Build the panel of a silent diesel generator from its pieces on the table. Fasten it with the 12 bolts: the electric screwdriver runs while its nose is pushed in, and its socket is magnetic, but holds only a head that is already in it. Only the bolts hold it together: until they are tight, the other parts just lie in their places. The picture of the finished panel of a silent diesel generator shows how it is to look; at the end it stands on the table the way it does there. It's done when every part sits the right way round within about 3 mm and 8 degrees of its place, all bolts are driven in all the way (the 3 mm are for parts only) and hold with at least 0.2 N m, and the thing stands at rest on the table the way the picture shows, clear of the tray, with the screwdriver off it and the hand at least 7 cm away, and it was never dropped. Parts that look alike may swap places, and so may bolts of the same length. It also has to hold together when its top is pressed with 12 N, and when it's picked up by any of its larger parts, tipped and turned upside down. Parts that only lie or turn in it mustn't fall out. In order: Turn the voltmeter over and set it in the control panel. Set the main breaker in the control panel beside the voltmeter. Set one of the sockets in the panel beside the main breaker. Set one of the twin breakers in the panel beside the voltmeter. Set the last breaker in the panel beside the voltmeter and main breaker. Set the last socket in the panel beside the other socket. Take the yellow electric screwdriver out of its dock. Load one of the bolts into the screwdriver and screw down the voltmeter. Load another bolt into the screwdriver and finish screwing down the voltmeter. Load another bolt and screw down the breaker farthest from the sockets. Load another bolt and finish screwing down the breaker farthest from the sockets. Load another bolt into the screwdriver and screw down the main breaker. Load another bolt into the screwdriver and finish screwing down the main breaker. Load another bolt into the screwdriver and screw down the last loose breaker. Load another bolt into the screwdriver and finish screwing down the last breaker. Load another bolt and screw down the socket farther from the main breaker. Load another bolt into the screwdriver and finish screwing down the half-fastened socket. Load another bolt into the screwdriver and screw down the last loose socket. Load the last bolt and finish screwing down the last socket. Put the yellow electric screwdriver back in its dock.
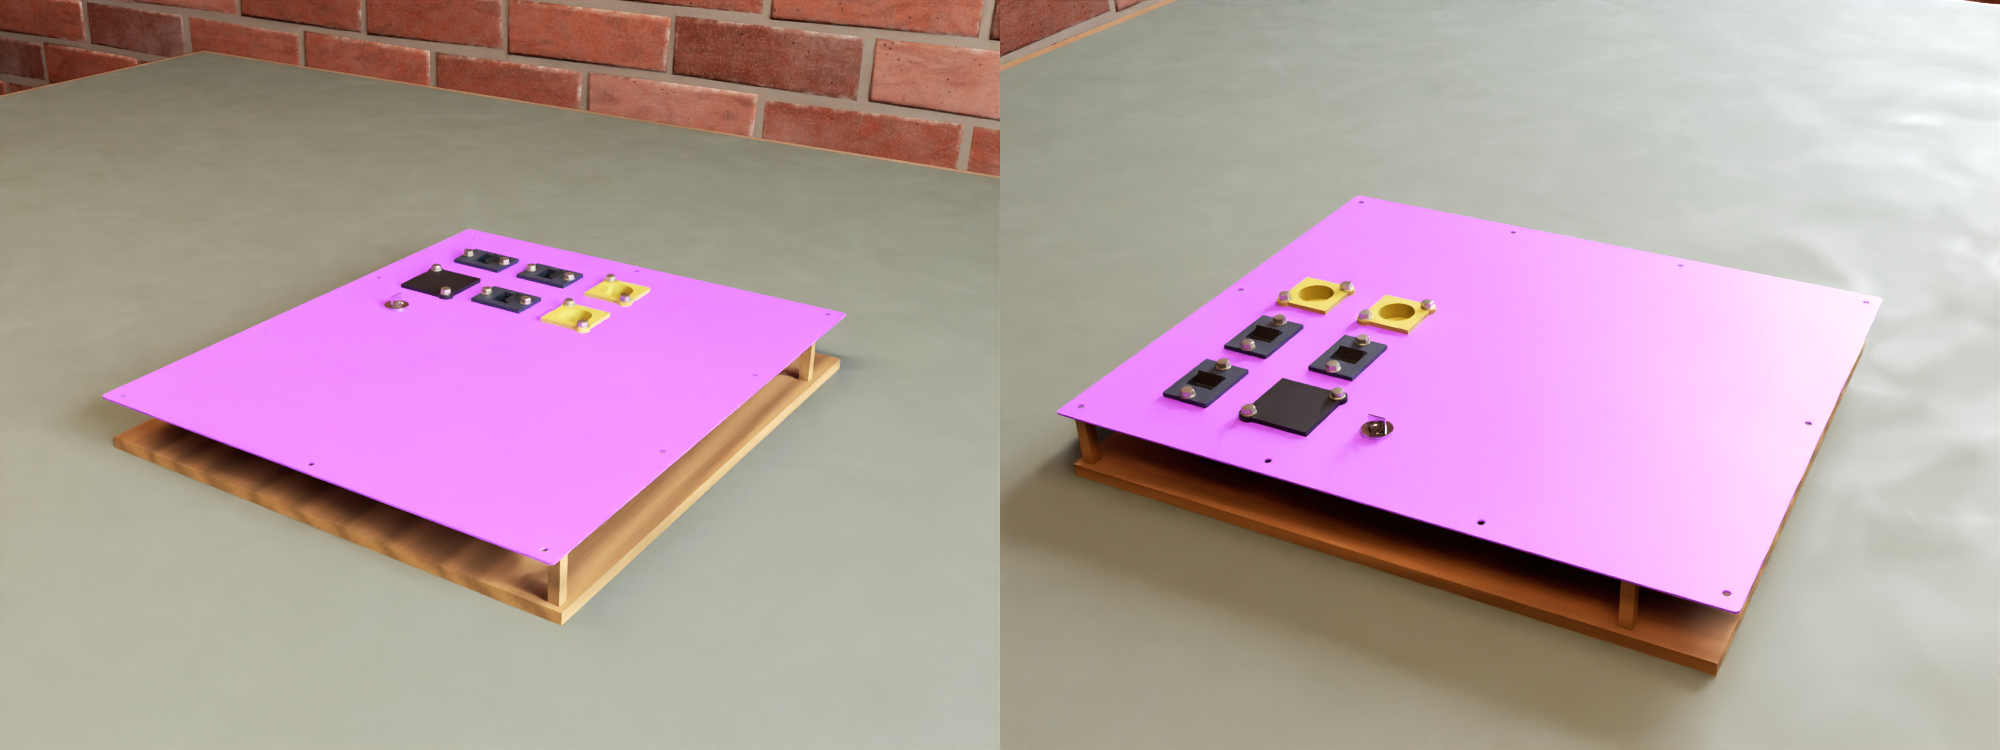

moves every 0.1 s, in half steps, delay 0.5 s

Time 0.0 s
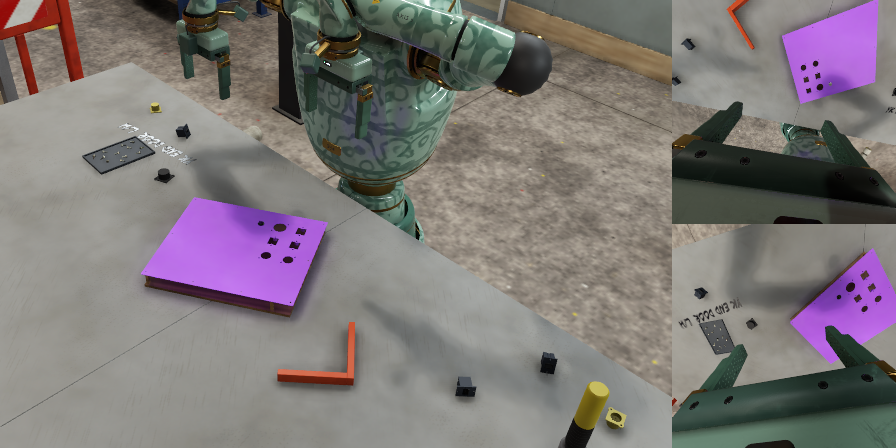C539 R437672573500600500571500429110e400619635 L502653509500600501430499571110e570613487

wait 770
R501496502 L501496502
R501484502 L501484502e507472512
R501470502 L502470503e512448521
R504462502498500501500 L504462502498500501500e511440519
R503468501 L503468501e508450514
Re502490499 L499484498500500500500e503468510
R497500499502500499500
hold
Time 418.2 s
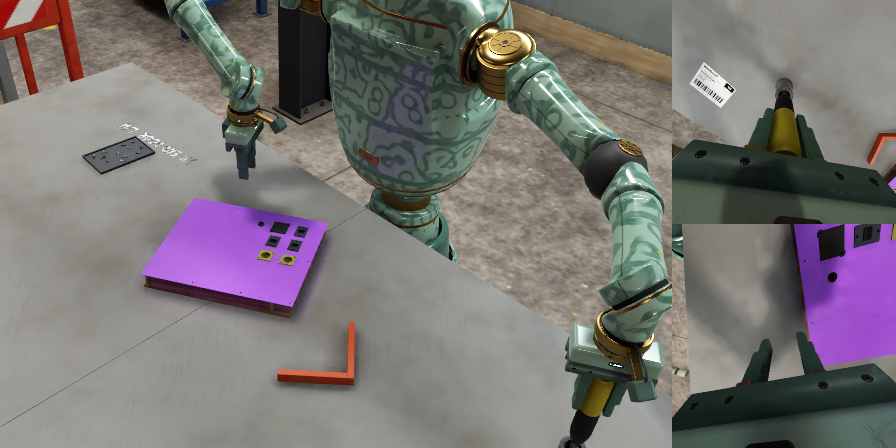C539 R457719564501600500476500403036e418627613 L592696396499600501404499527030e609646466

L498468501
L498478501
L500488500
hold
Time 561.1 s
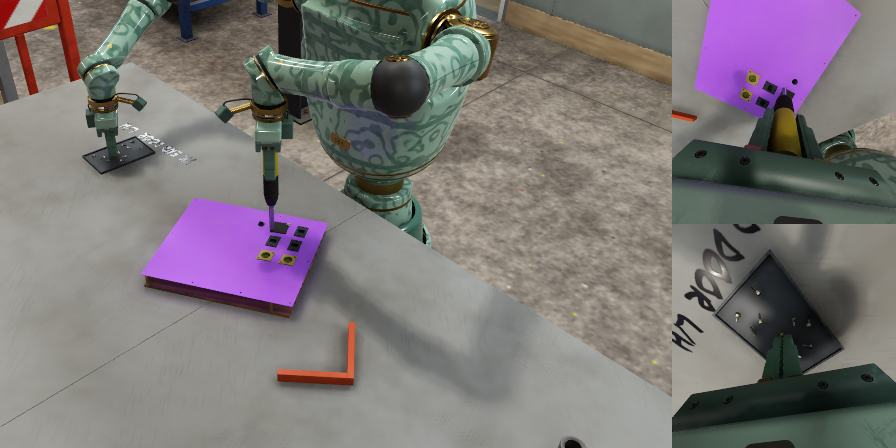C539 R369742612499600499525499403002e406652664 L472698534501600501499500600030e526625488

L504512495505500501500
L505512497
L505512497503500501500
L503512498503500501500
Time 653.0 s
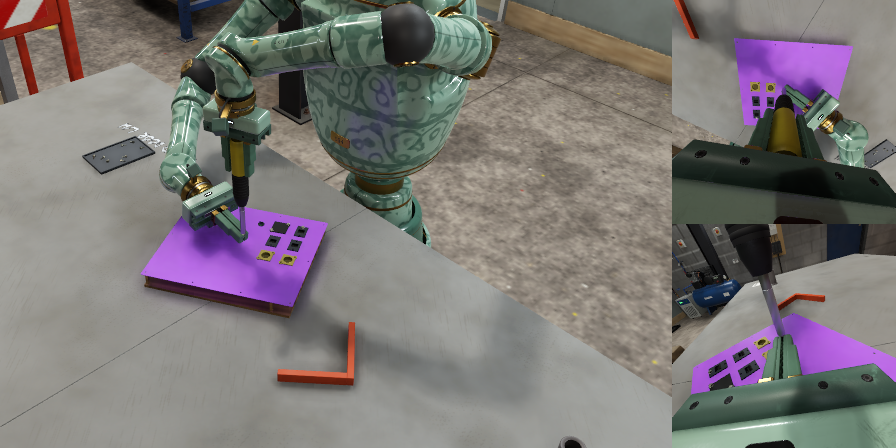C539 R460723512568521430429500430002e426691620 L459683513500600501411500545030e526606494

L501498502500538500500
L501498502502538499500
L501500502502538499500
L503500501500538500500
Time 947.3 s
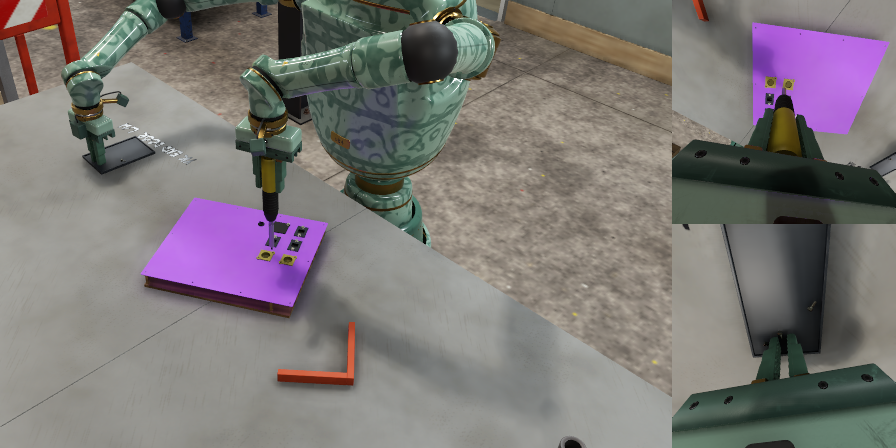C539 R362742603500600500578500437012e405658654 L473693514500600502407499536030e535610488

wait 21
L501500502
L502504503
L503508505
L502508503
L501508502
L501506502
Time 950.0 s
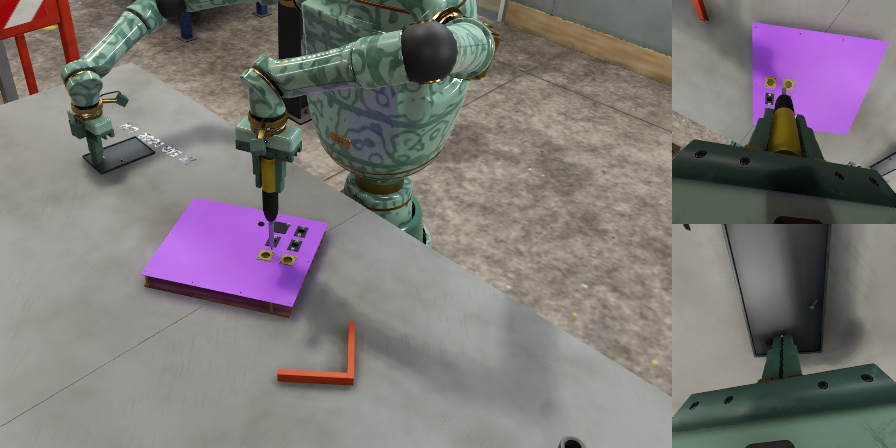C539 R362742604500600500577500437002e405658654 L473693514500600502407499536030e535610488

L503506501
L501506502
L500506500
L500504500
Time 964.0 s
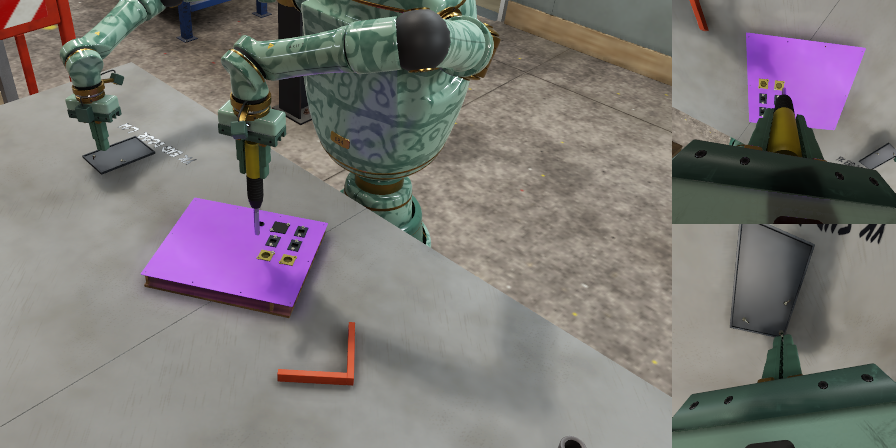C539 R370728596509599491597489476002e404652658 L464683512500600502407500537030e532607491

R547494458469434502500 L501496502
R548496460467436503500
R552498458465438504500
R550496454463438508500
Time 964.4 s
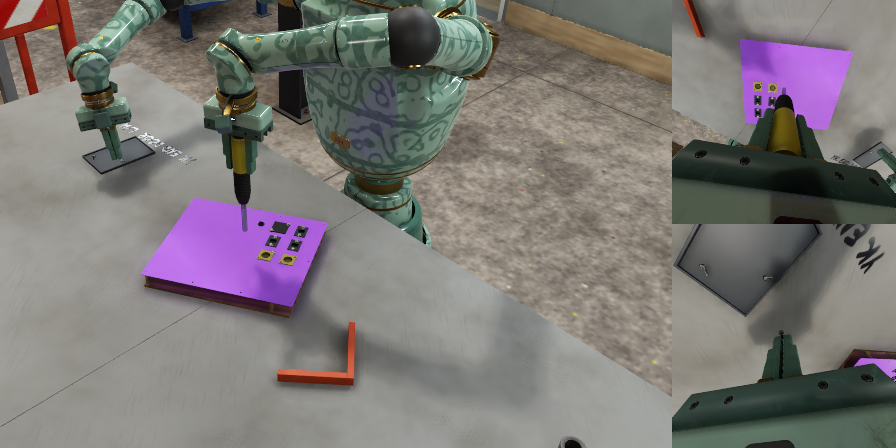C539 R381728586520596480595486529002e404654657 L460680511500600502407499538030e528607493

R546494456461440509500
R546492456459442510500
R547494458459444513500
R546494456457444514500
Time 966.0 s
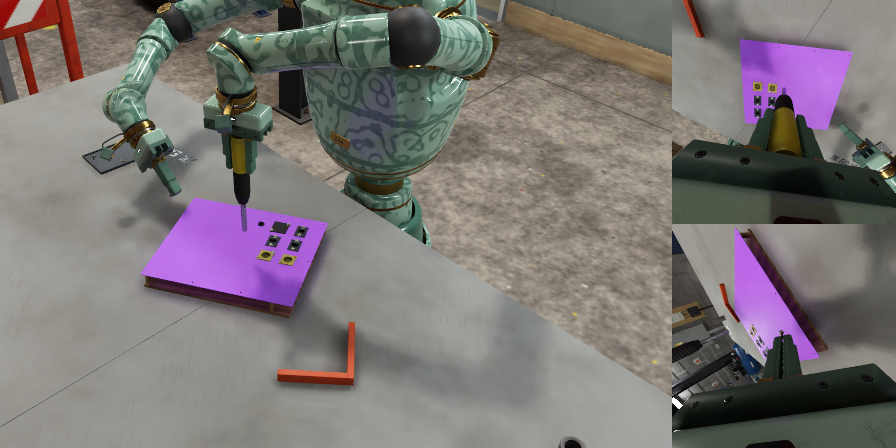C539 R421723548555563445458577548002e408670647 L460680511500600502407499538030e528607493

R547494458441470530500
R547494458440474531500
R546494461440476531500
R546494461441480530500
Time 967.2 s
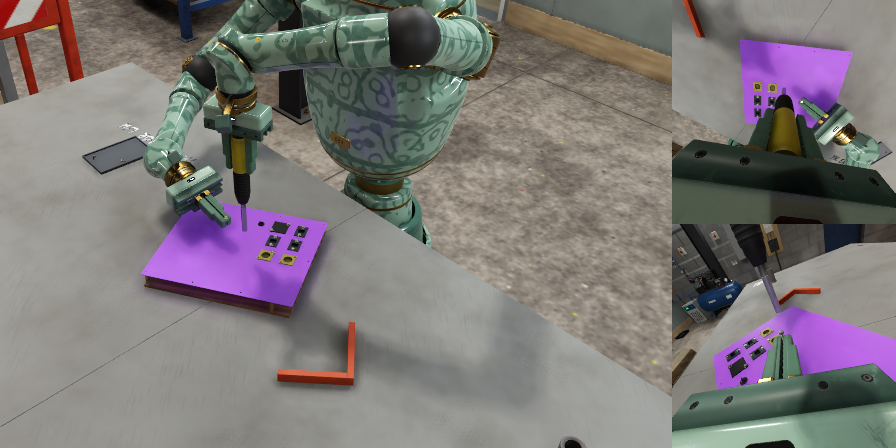C539 R450721521569523431428509431002e425693629 L460680511500600502407499538030e528607493

hold
R501500502
hold
hold
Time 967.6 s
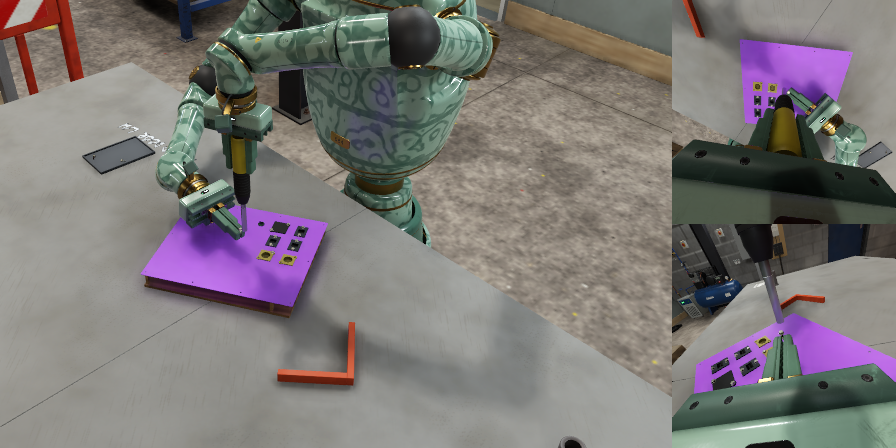C539 R459722513569520431429500429002e430696622 L460680511500600502407499538030e528607493

hold
hold
hold
hold
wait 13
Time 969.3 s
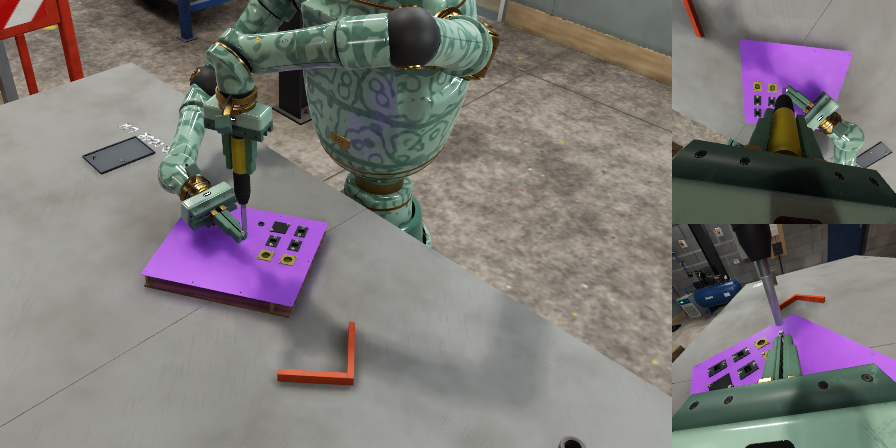C539 R459723512569520430429500430002e431696620 L460680511500600502407499538030e528607493

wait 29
L499498505
L496500509
L496502509
L497502507
L498504504
L499504503
L501504502
L503504501
L501496502
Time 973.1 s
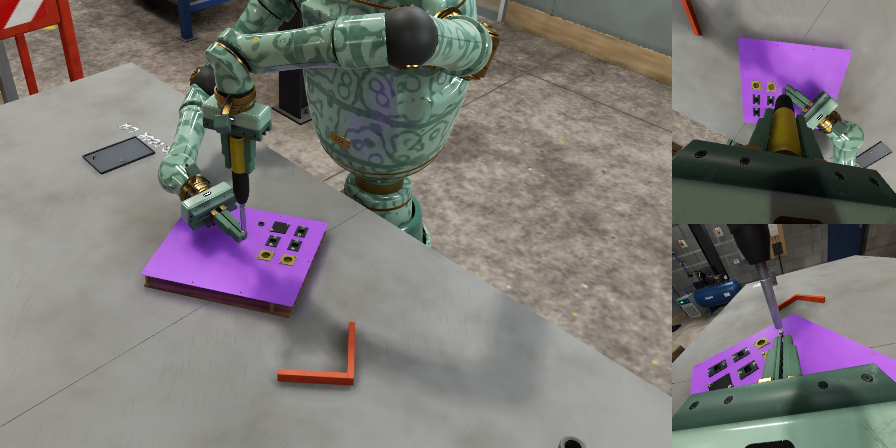C539 R459723512569520430429500430002e431696620 L459681512500600502407499538030e527607493

hold
L501496502
hold
hold
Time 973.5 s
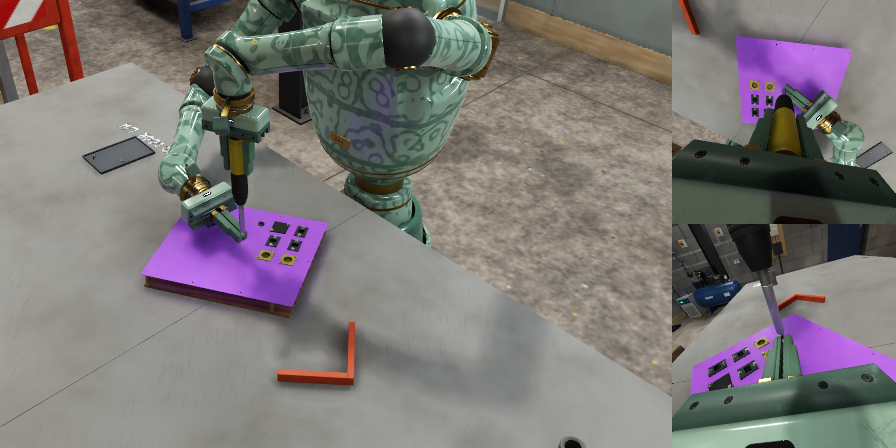C539 R459723512569520430429500430002e431696620 L459682512500600502407499538030e527608493

hold
hold
hold
hold
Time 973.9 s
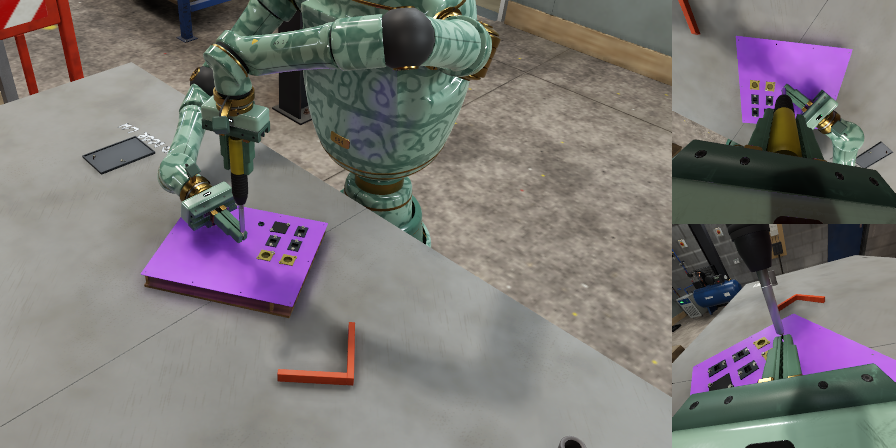C539 R459723512569520430429500430002e431696620 L459682512500600502407499538030e527608493

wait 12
L502498499
L502498496
hold
L502498499
hold
L503500501
L502500503
L502498503
hold
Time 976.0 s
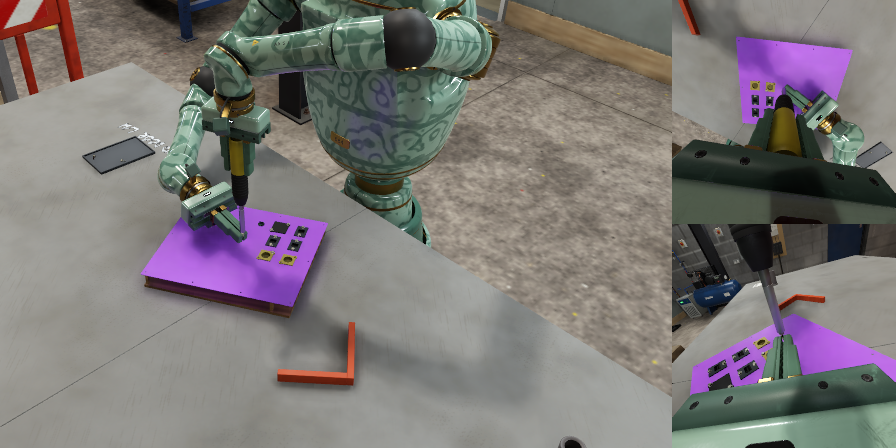C539 R459723512569520430429500430002e431696620 L459682512500600502407499538030e527608493

L500498500500502500500
L500498500500516500500
L500500500500530500500
L501498502500536500500
L501498502500538500500
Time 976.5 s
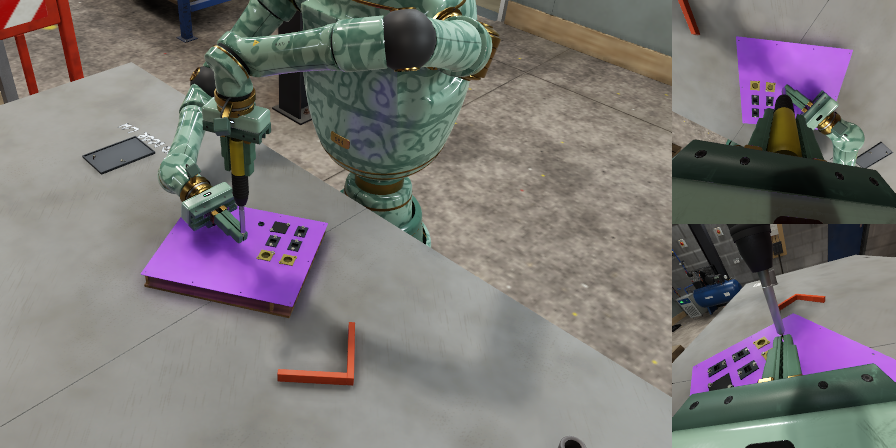C539 R459723512569521430429500430002e431696620 L459682512500600502407499538030e527608493

L503498501500538500500
L502500499500538500500
L502500499500538500500
L501498502499538498500
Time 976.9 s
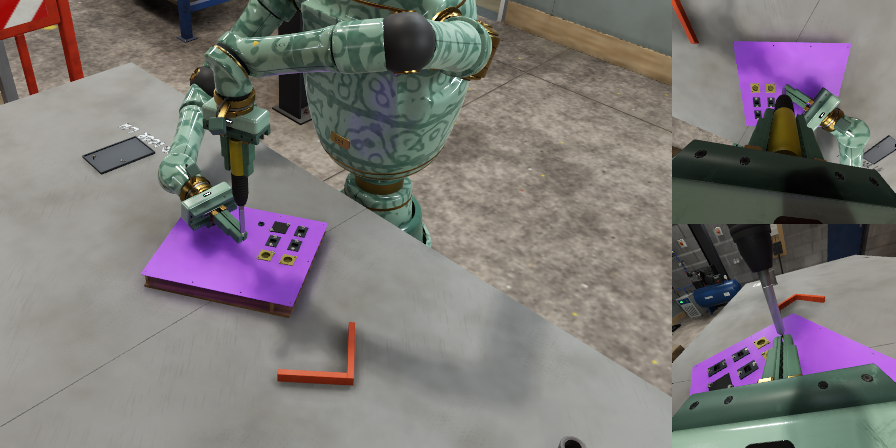C539 R459723512569521430429500430002e431696620 L459682512500600502412499548030e527609492

L501498502497538499500
L501498502498540501500
L503500501500538500500
L502498499499538498500
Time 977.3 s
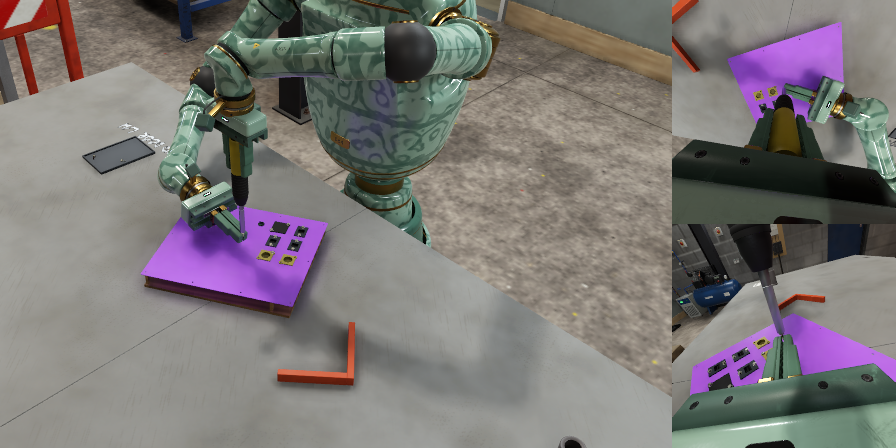C539 R459723512569521430429500430002e431696620 L459682512500600502430499571030e527612491

L500498500499538498500
L501500502500538500500
L503498501498538501500
L503498501497536499500
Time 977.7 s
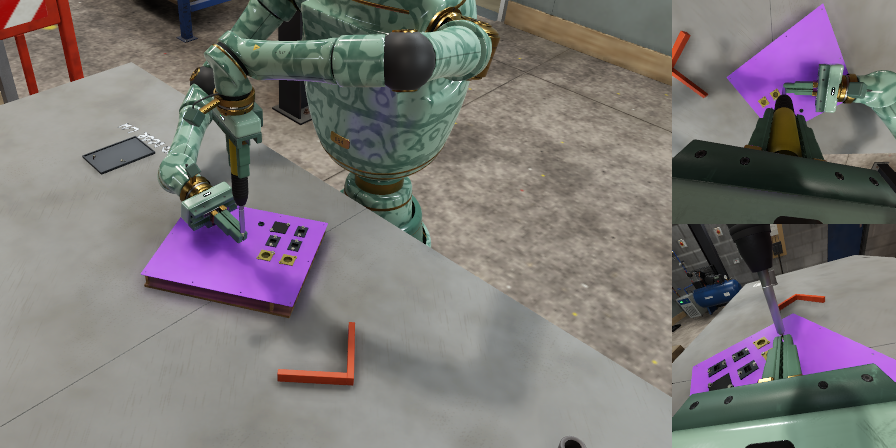C539 R459723512569521430429500430002e431696620 L459682512501600502454499589030e527615490

L502498499499524498500
hold
hold
hold
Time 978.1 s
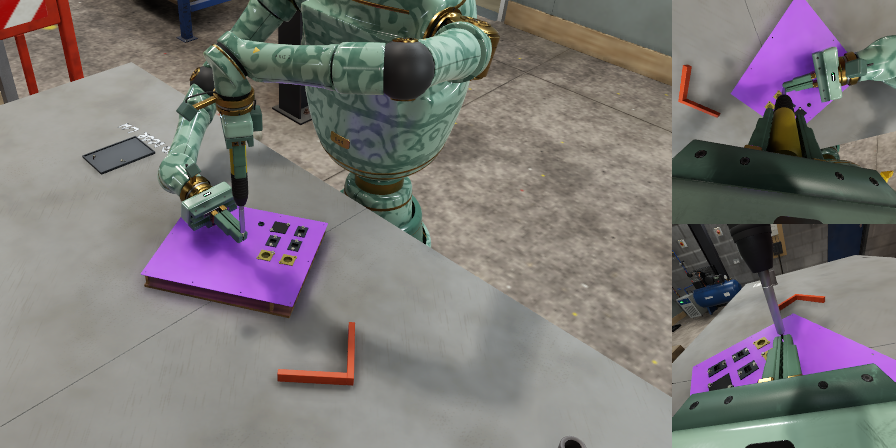C539 R459723512569520430429500430002e431696620 L459682512502600502478499597030e527618489

Le499508498
hold
hold
hold
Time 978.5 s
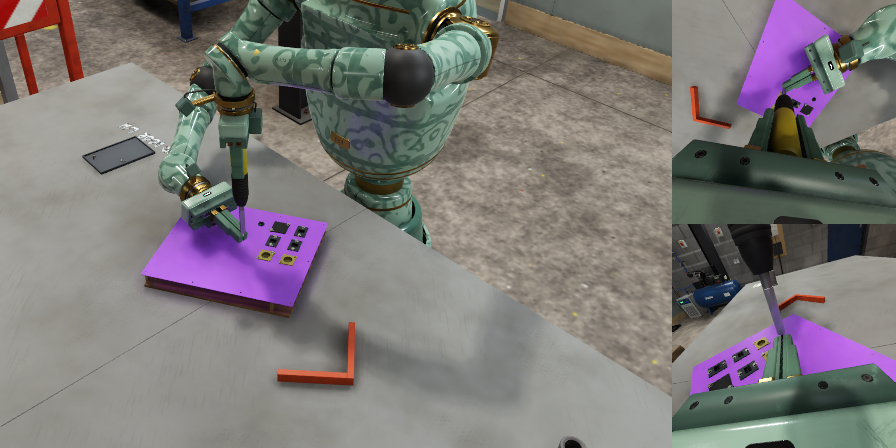C539 R459723512569520430429500430001e431696620 L460683512502600501499499600030e527620488

L501496502
hold
hold
hold
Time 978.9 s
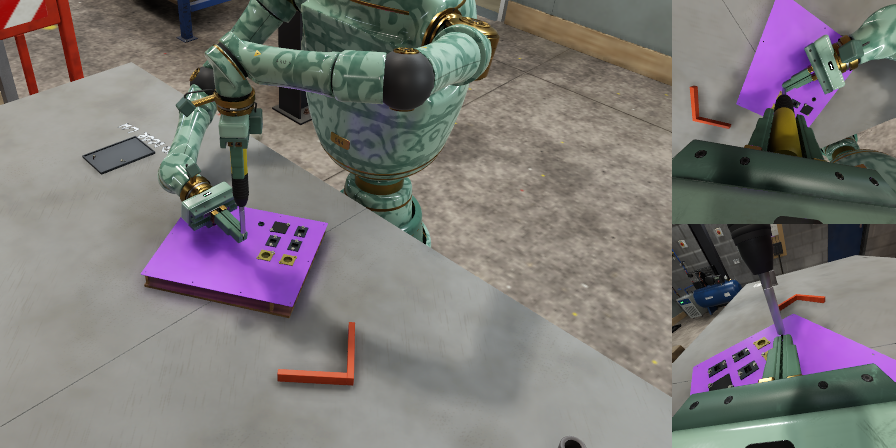C539 R459723512569520430429500430001e431697620 L460683512502600501499499600030e528622488

hold
hold
hold
hold
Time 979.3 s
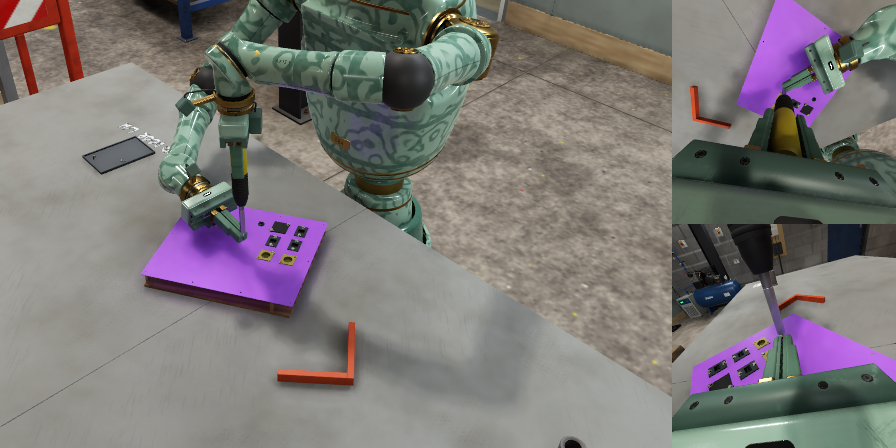C539 R459723512569520430429500430001e431696620 L460683512502600501499499600030e527622488

hold
hold
hold
hold
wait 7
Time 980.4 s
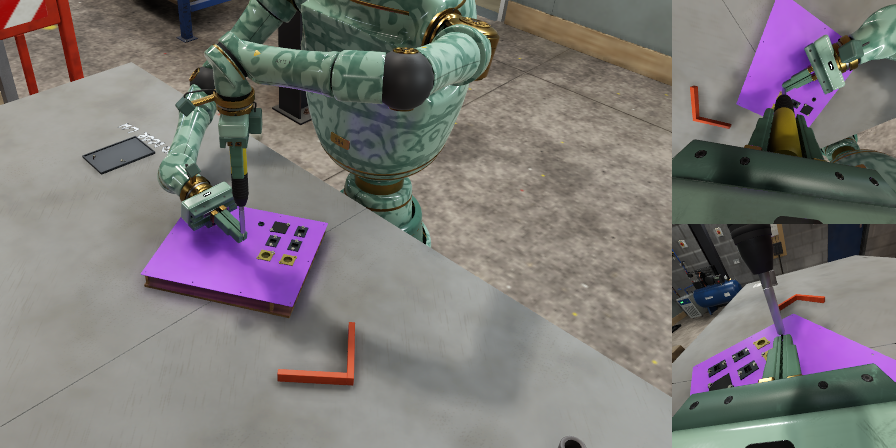C539 R459723512569520430429500430001e431697620 L460683512502600501499499600030e527622488

hold
hold
hold
hold
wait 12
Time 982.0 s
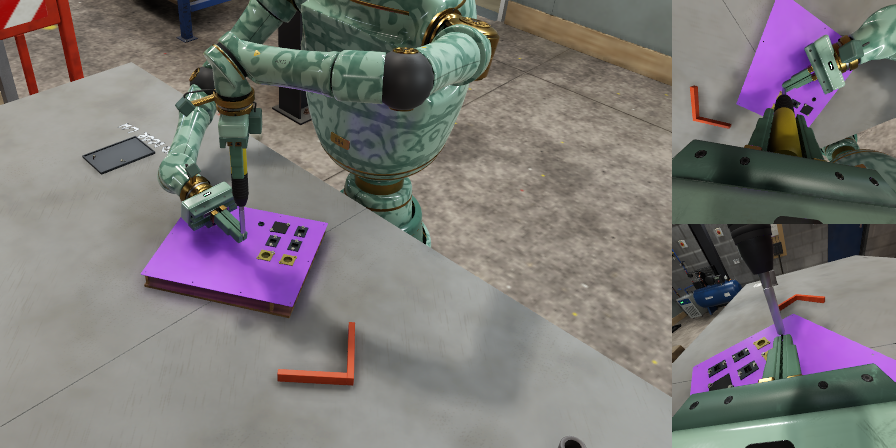C539 R459723512569520430429500430001e431697620 L460683512502600501499499600030e527622488

hold
hold
hold
hold
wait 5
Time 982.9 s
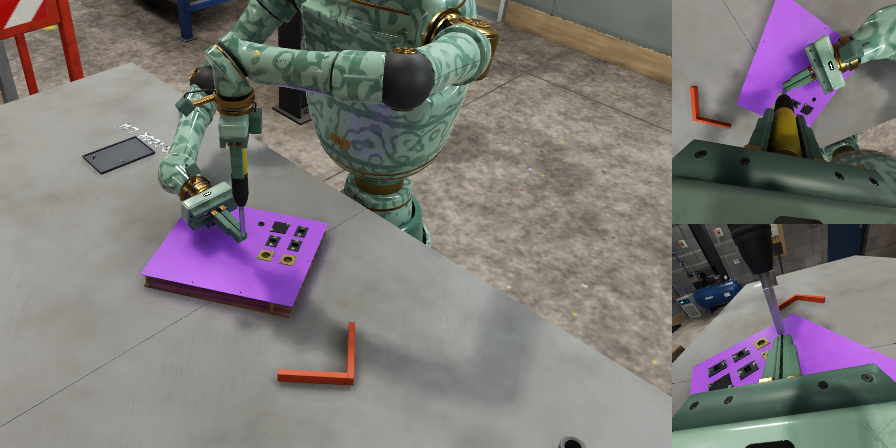C539 R459723512569520430429500430001e431697620 L460683512502600501499499600030e527622488

hold
hold
hold
hold
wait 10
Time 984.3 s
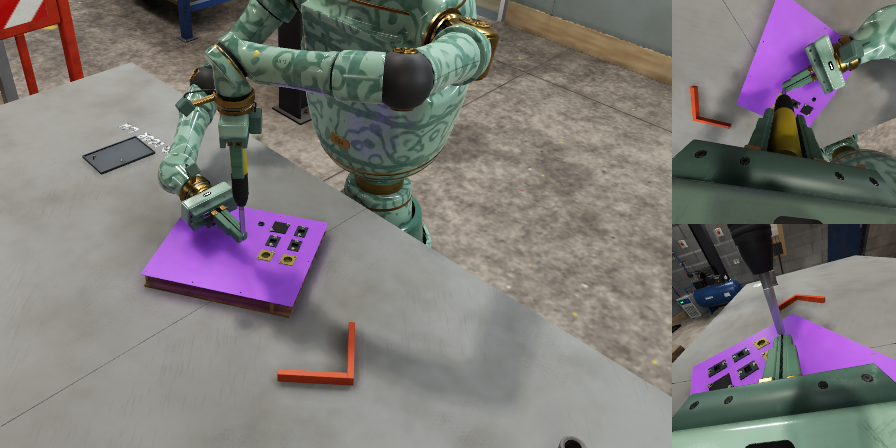C539 R459723512569520430429500430001e431697620 L460683512502600501499499600030e527622488

hold
hold
hold
R501500502500500500514
R501500502500500500508
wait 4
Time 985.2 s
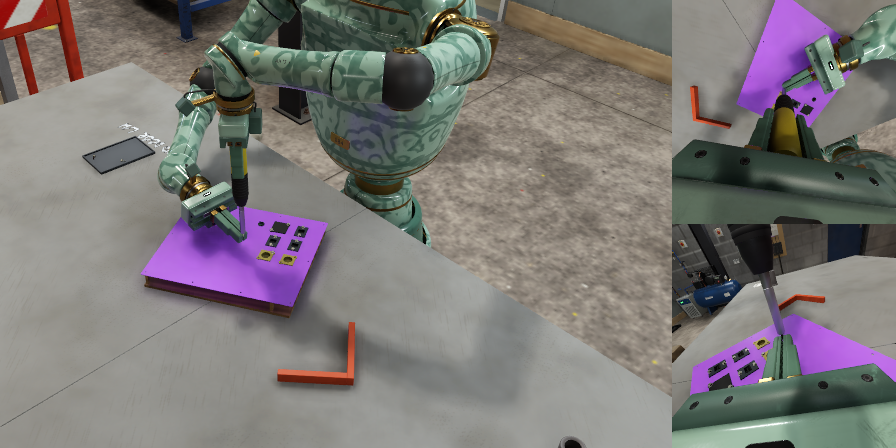C539 R459723512569520430429500430001e431697620 L460683512502600501499499600030e527622488

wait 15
R495496508
R486496515
R472492531502500499500
R457490544504502500500
R448490554516504495500 L503492501
R445492561527506491500 L507488500
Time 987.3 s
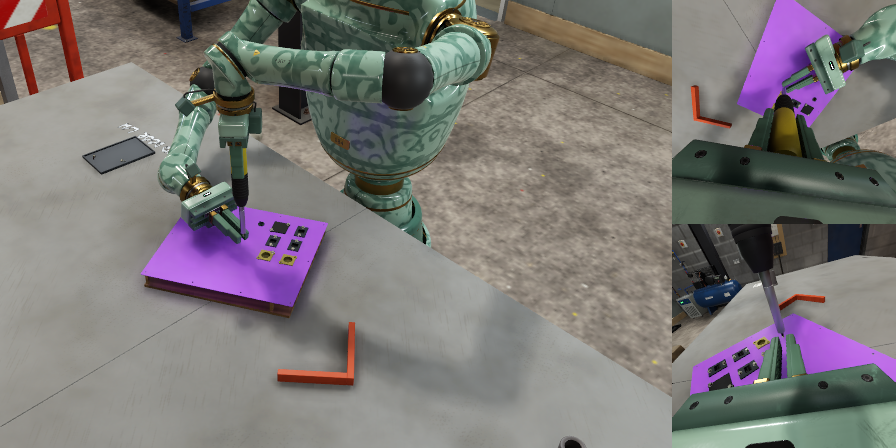C539 R459723512569520430429500430009e431697620 L460683512502600501499499600030e527621488

R446496562541510487500 L521496499
R449500563554516484500 L532508499
R451506562559520481500 L530520499
R448510561559524481500 L520528498
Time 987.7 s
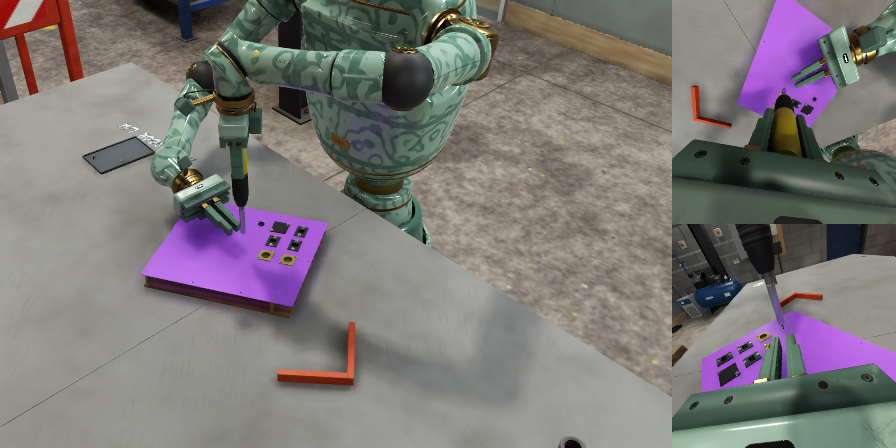C539 R453722518568521430428501430009e427695626 L460683512502600501499499600030e527621488

R448510561560526483500 L509536499
R448506561559530486500 L503536501
R448506561557534487500 L501528502
R448506561556536488500 L502516503
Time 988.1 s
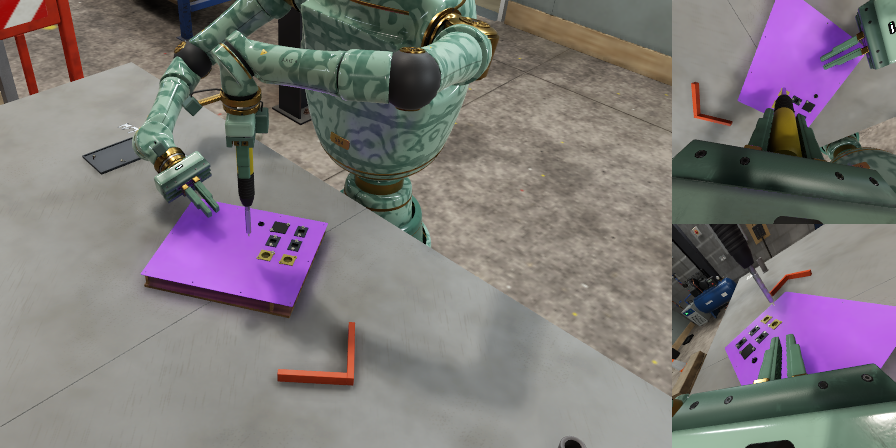C539 R441721531565536433424527441009e418687638 L464683512502600500499500600030e531621486

R446504562552538490500 L501506502
R445504563550540491500
R444504562550544491500
R444504562550546494500
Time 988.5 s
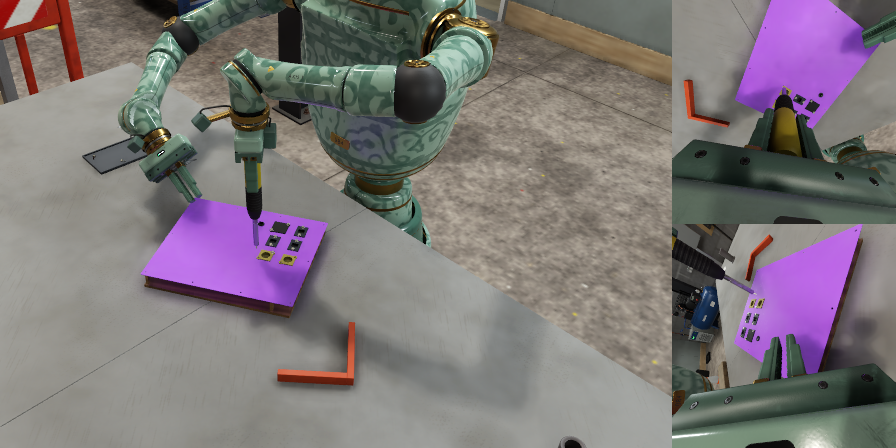C539 R430723545558556441421557476009e411676647 L466690511502600501499500600030e532626485

R445504563547548497500
R447506567544550499500
R447504567542552500500
R447502564541552503500
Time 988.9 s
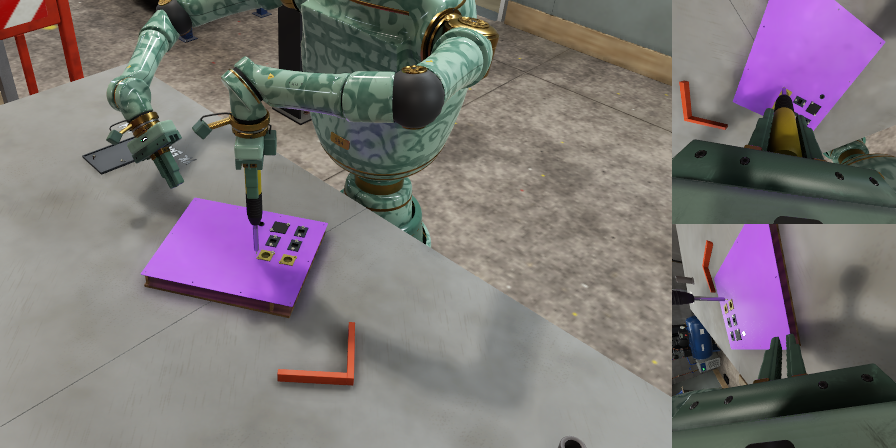C539 R418724558548573451426563523009e408667654 L466693512502600501499499600030e532627484

R447504564539554507500
R446502562536556509500
R445502563534558510500
R445502563530556512500
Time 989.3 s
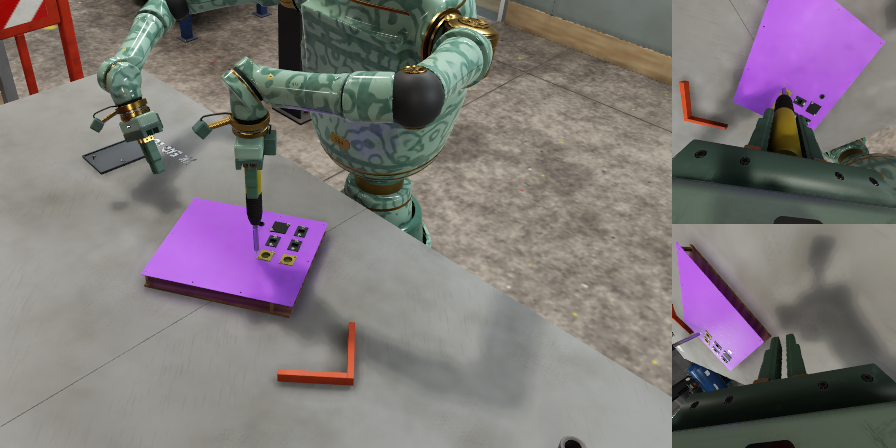C539 R405726572535587465446549568009e406660659 L466693512502600501499499600030e532627484

R448504561527554514500
R454506555523552514500
R465514542517538513500
R477526528511524507500
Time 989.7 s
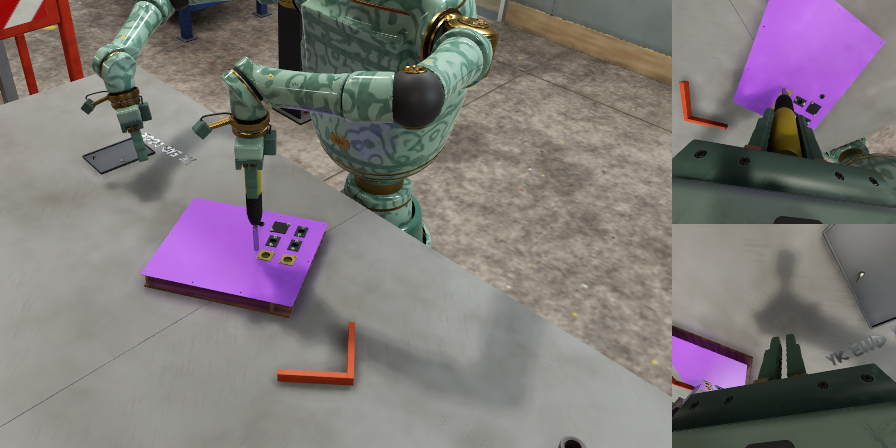C539 R395726584522595478474527593009e406655664 L466693512502600501499499600030e532627484

R489538513505512504500
R498542504502504503500
R501532502
R502520499
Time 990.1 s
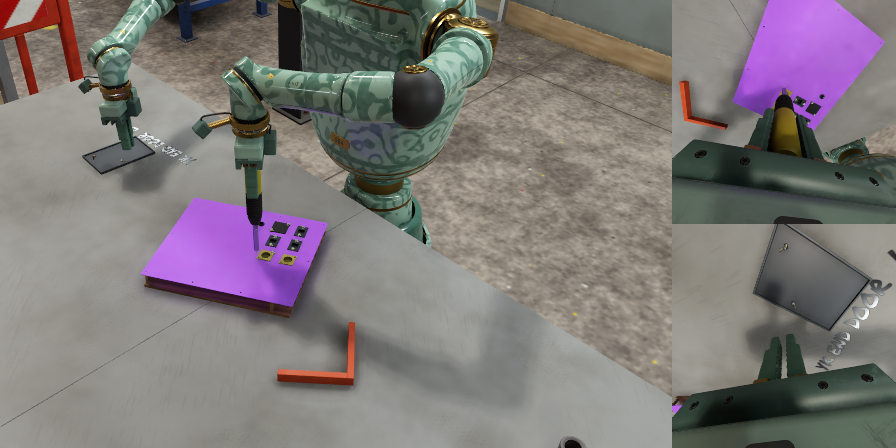C539 R383727598507600493514506599009e407653667 L466693512502600501499499600030e532627484

R501510502500500500500
hold
hold
hold
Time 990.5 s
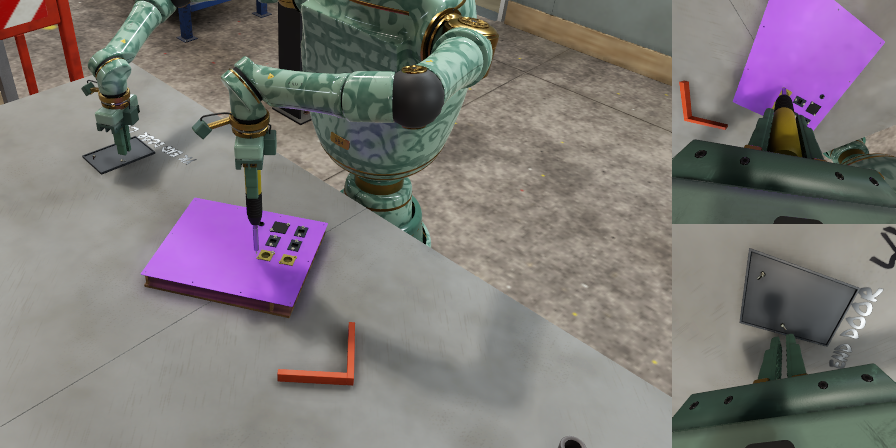C539 R379734603501600500530500595009e407656666 L466693512502600501499499600030e532627484

hold
hold
hold
hold
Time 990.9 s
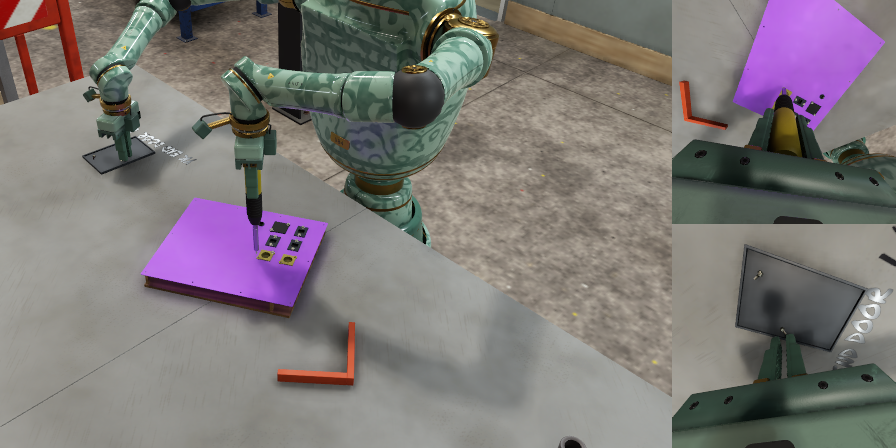C539 R379738603501600500530500595009e407657665 L466693512502600501499499600030e532627484

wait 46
R498498501498498501500
R495498503494498501500
R493500504489496502500
R493500504488496503500
R490500503489496504500
R491500505487496505500
R491500505486494504500
R491498505488494503500
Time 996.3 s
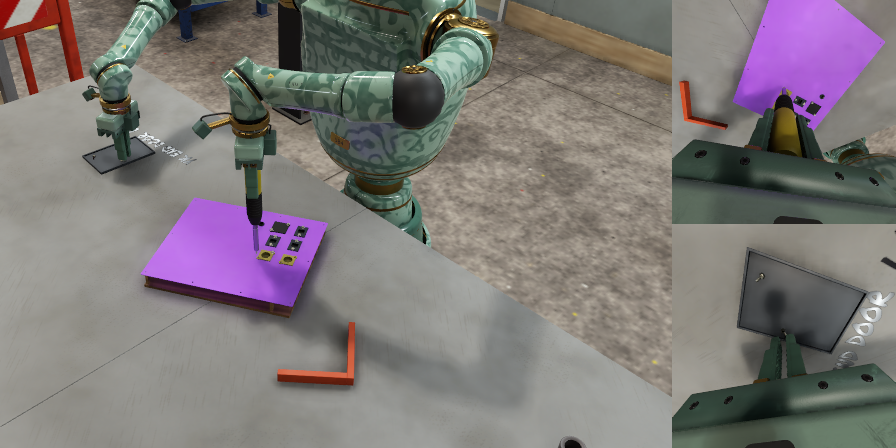C539 R378738603500600497529503596009e407657666 L466693512502600501499499600030e532627484

R495498503492496502500
R497498502495498503500
R498498501497500502500
hold
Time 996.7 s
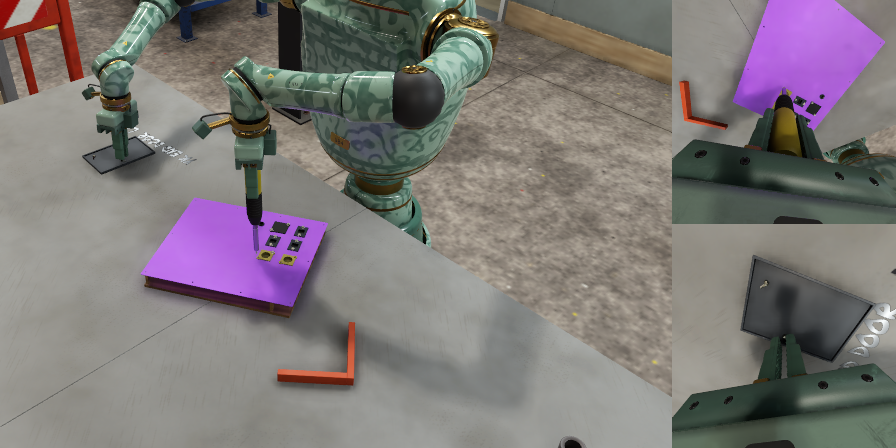C539 R376738604497599488526513596009e409656670 L466693512502600501499499600030e532627484

hold
hold
hold
hold
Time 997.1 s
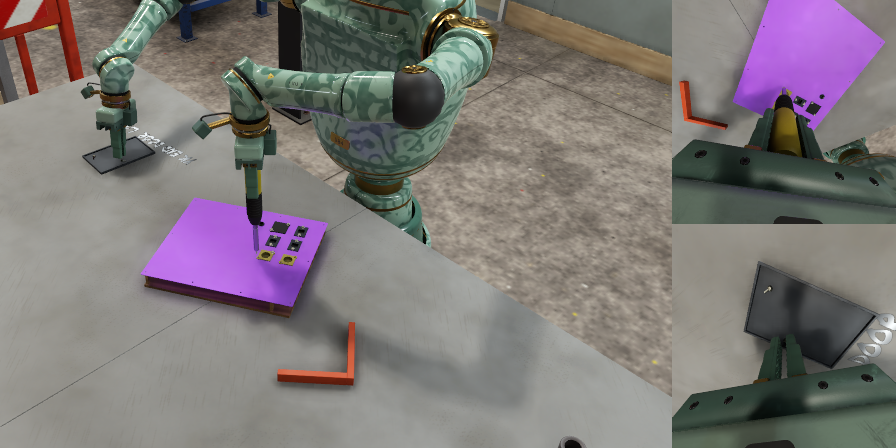C539 R375738605496598482523518596009e410656673 L466693512502600501499499600030e532627484

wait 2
R500502500
R501506502
R501508502
R501508502
R500508500
R500508500
R500506500
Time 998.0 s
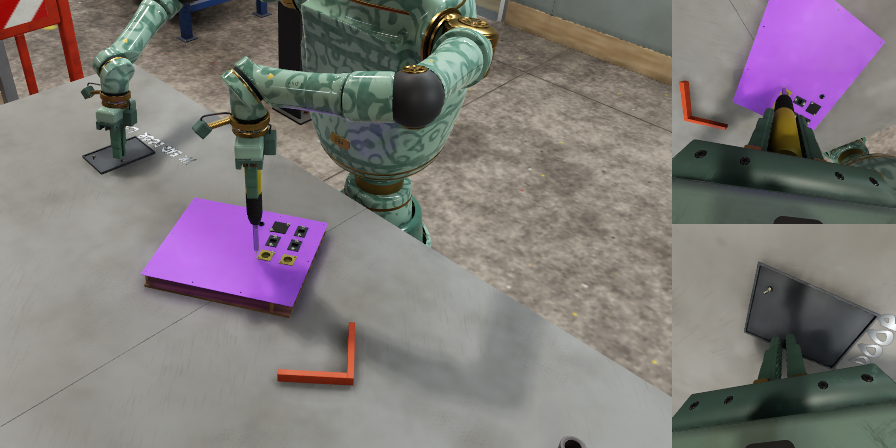C539 R374739605496598482523519596009e410656673 L466693512502600501499499600030e532627484

R500504500
R501498502
hold
hold
